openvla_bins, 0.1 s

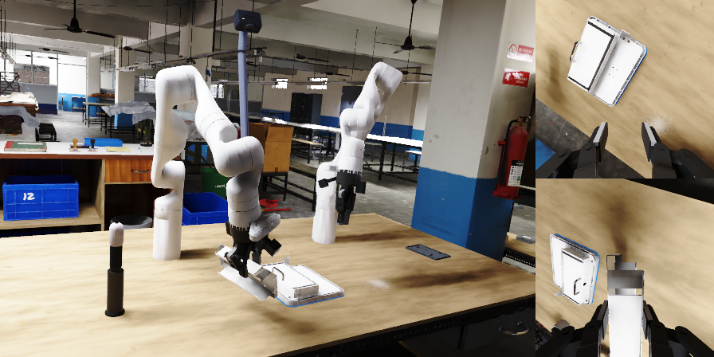R -44 212 1074, 5 84 55, -64 45 -63, 40. L 237 122 1354, -14 99 -2, 45 8 89, 46. Camera 551, 8 -98 -18

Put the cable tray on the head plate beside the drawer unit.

138 125 136 142 121 116 92 113 127 119 124 124 130 164
